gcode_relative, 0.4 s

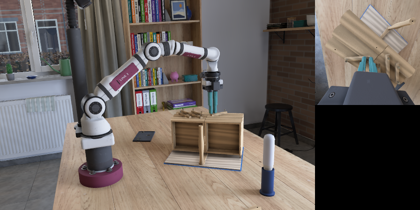R 516 65 192, 0 -1 -100, -100 0 0, 9. Camera -18 -1036 523, 24 94 -23, 96 -26 -6

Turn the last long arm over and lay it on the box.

G91 G1 X0.5 Y-1.2 Z5.5 A0.3 B-0.2 C-0.7 S14.4
